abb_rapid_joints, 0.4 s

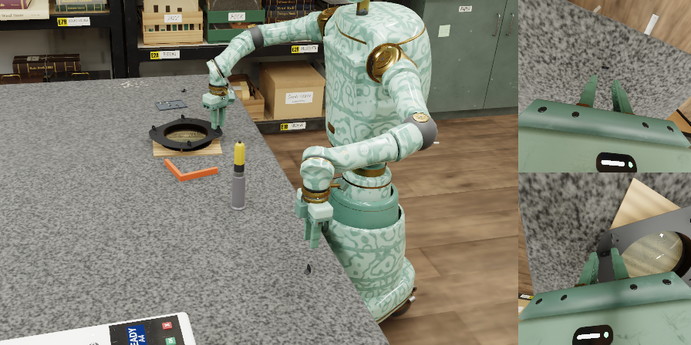R joints 79 42 -84 98 104 -101 -34, 503 -210 62, 1 -1 -100, 86 52 1, 24. L joints 49 77 -43 75 112 -101 -149, 437 598 97, 0 0 -100, -8 100 0, 27. Torso joints 279. Base. Camera 934 1807 975, -25 -85 -47, -96 26 4
T_ROB_R: MoveAbsJ [78.6,42.0,-83.9,98.0,103.6,-101.4,-33.7], vmax, fine, tool0;
T_ROB_R: g_MoveTo 24.2;
T_ROB_L: MoveAbsJ [48.8,77.0,-43.2,75.4,112.5,-101.1,-149.5], vmax, fine, tool0;
T_ROB_L: g_MoveTo 27.2;
Set_torso [278.7];
Set_base [0.0,0.0,0.0];

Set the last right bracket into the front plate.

T_ROB_R: MoveAbsJ [82.8,43.2,-83.7,100.4,108.9,-105.2,-31.1], vmax, fine, tool0;
T_ROB_L: MoveAbsJ [45.0,73.7,-43.8,71.6,107.8,-94.0,-153.9], vmax, fine, tool0;
